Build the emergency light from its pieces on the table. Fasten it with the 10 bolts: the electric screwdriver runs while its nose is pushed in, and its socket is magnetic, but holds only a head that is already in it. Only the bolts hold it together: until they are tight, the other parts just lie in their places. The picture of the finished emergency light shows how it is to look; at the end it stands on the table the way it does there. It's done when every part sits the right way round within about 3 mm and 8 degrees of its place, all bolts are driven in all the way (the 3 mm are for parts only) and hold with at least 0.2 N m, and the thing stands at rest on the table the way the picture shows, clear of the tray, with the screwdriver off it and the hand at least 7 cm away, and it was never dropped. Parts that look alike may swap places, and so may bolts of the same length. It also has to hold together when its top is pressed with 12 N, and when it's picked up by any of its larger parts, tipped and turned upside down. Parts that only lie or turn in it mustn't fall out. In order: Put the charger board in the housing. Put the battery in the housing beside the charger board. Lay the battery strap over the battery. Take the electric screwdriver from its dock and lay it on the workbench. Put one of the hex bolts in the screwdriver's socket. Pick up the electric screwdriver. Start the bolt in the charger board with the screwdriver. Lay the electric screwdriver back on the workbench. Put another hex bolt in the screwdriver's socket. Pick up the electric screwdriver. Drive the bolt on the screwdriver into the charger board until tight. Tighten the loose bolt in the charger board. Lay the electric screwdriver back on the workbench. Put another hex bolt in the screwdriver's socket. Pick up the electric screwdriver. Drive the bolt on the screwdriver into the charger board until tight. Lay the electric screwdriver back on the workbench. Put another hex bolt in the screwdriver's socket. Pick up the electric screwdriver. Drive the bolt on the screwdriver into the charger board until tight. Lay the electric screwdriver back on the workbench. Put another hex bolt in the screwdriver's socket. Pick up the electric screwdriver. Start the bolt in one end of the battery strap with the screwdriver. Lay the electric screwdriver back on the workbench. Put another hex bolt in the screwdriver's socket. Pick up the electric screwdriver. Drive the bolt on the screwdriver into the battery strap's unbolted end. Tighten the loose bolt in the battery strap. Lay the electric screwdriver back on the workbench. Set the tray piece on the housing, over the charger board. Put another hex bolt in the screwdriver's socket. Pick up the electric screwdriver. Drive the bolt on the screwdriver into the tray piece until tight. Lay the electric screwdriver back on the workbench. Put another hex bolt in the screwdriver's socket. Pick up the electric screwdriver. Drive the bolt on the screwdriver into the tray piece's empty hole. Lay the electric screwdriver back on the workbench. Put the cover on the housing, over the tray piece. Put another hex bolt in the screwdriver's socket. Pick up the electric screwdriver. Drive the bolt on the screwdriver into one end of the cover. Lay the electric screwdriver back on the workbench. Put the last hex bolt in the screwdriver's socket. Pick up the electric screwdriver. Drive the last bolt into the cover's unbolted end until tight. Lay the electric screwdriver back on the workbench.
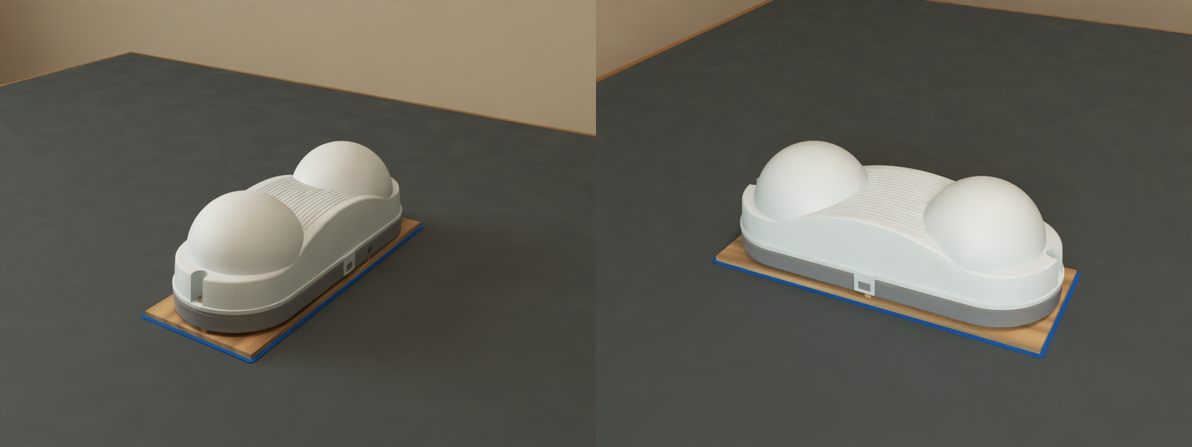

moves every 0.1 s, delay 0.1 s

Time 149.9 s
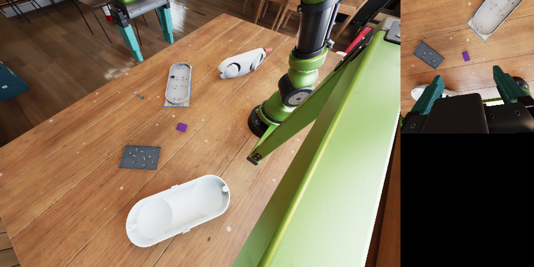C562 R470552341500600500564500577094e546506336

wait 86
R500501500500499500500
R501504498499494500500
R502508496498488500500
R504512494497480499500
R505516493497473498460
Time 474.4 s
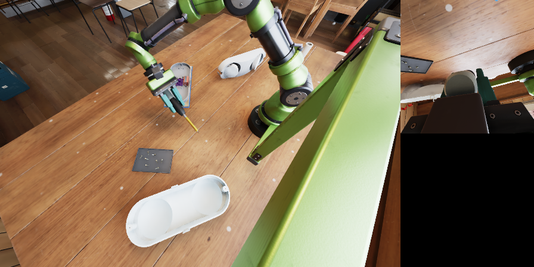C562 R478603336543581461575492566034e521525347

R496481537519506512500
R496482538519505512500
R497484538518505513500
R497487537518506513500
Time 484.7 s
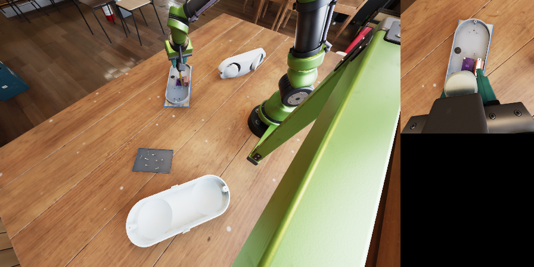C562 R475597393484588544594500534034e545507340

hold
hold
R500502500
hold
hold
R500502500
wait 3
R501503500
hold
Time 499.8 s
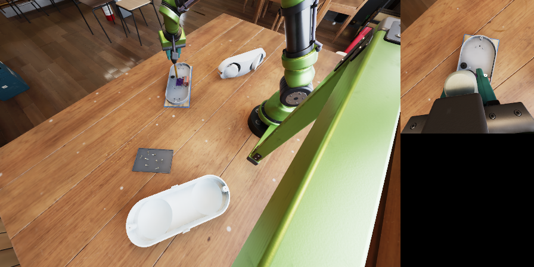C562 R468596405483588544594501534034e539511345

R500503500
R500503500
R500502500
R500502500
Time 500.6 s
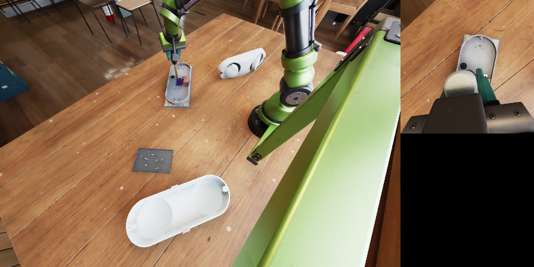C562 R468597405483588544594501534034e538512346

R500503500
hold
hold
R500503500
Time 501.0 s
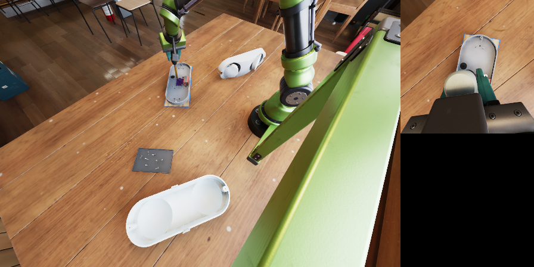C562 R468597405483588544594501534034e538512346

hold
hold
R499504501
hold
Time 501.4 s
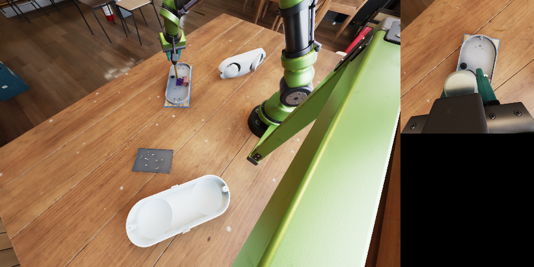C562 R468598405483588544594501534034e538512346

R500503499
R501503498
hold
R501504499
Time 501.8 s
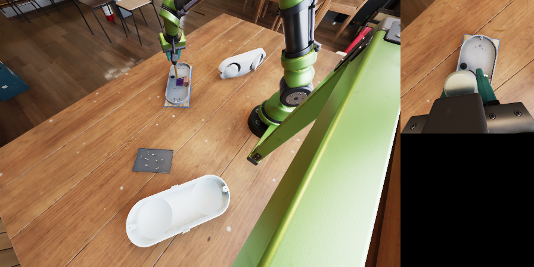C562 R468598405483588544594501534034e538512346

R501504499
hold
R500504500
hold
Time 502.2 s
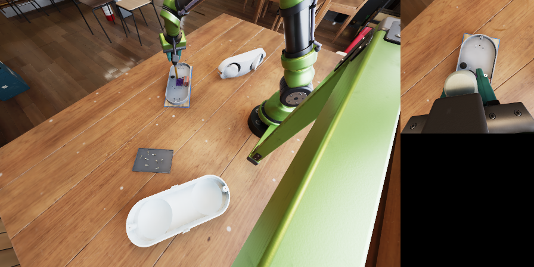C562 R468598405483588544594501534034e538512346

R500503501
R499503501
hold
hold
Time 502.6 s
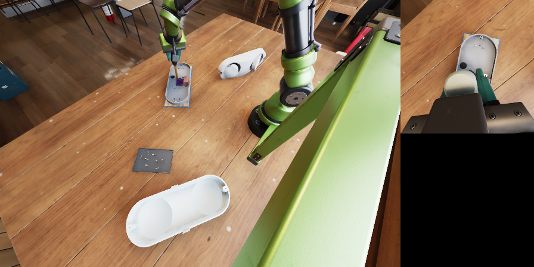C562 R468598405484589543594501534034e537512346

hold
hold
hold
hold
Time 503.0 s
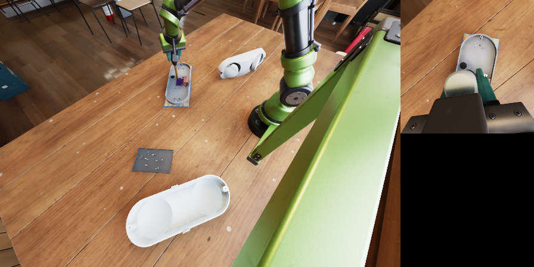C562 R468598405484589543594501534034e537512346

hold
hold
hold
hold
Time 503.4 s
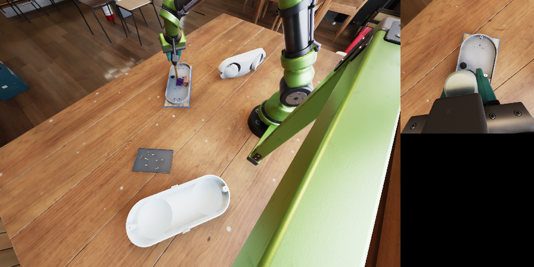C562 R468598405484589543594501534034e537512346

hold
hold
R500503500
R500504500
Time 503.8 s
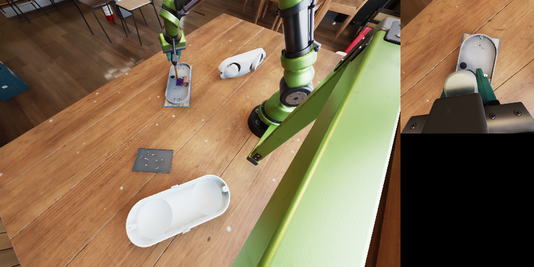C562 R468598405484589543594501534034e537512346

hold
R499505501
hold
hold
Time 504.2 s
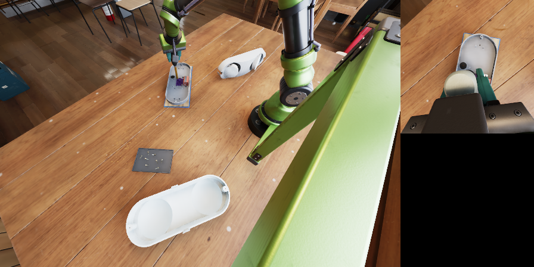C562 R468599405484589543594501534034e537512346

R500505500
hold
hold
hold
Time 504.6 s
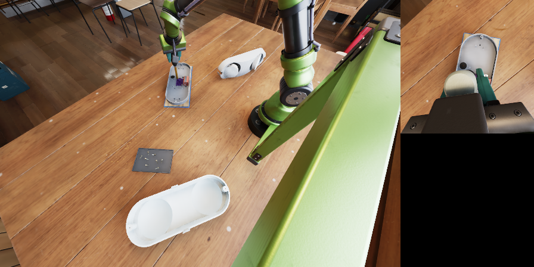C562 R468599405483588543594501534034e537512346

R500505500
hold
hold
R500505500
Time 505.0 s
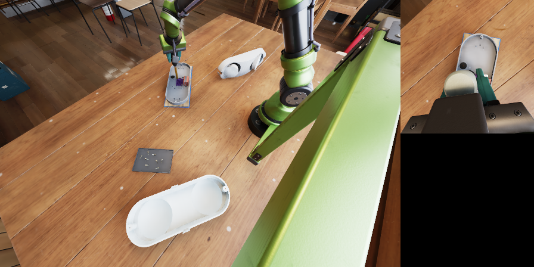C562 R468599405483588544594501534034e537512346

hold
R500505501
hold
R500505500
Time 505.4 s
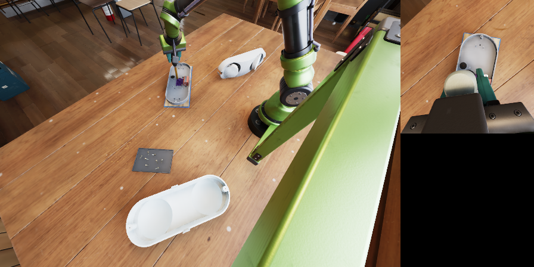C562 R468599405483589543594501534034e537512346

R500505500
hold
hold
R500506500
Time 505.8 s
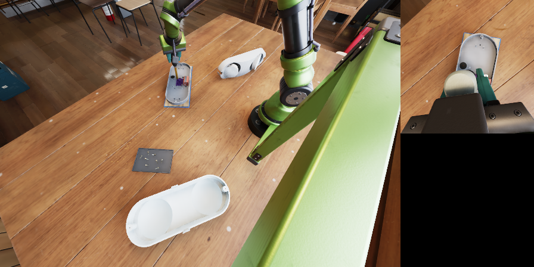C562 R468600405483588544594501535034e537512346

hold
R500505501500501500500
hold
hold
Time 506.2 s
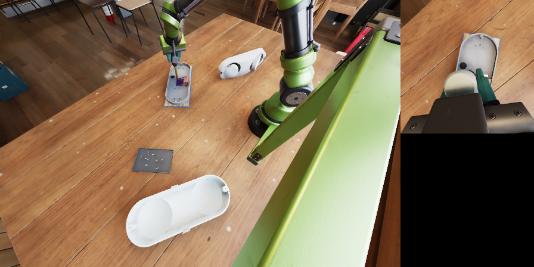C562 R468600405484589544594501534034e537512346

hold
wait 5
Re495502496
hold
hold
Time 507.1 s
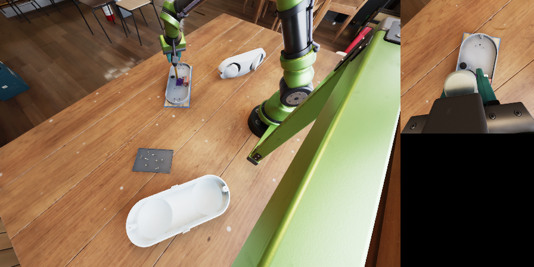C562 R468600405484589543594501534034e536512345

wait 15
R500500500
R499494500
R500485499499500500500
R500473497498499499500
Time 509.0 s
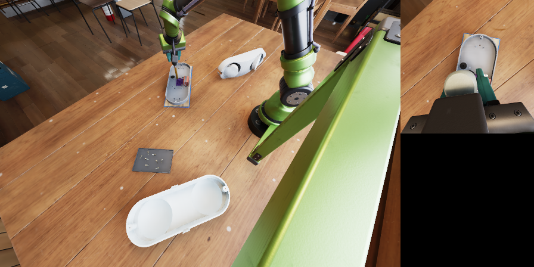C562 R468599405484588544594501533034e536512345

R501473489496498497500
R502482480493498495500
R504493469488497492500
R506503458483495488500
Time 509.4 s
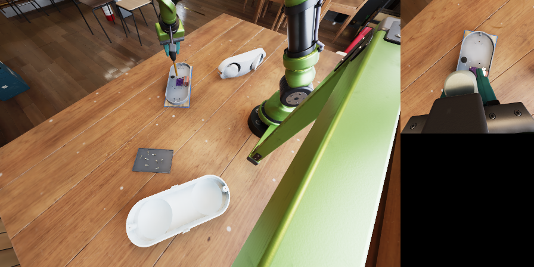C562 R468589400487592537593499536034e540510344

R508510452481493486500
R509514450479493486500
R509516448478493485500
R509517447479493485500
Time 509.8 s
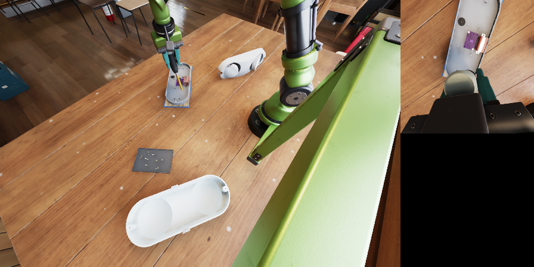C562 R472592380503600509589493545034e538512345

R509517447479493485500
R508517447478494485500
R508518448479494485500
R510520450479493485500
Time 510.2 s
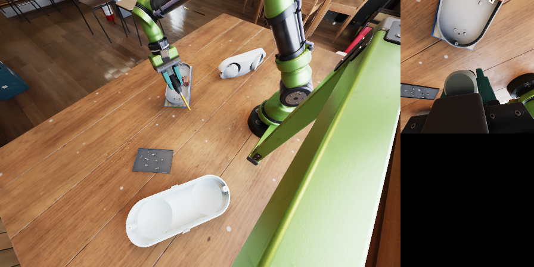C562 R475600356527594478581490558034e529518347

R509520451479493485500
R507520452480494486500
R507519453481494487500
R508519456482495488500
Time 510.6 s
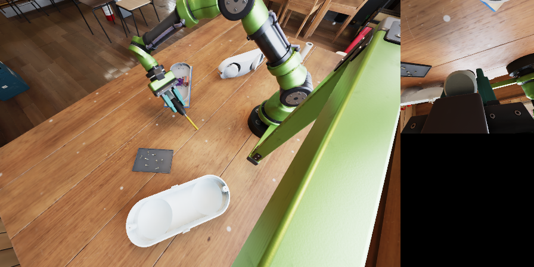C562 R479609334550575455572493569034e518529349

R507518464485496489500
R505515472488496491500
R503516480491497494500
R503519488494499496500
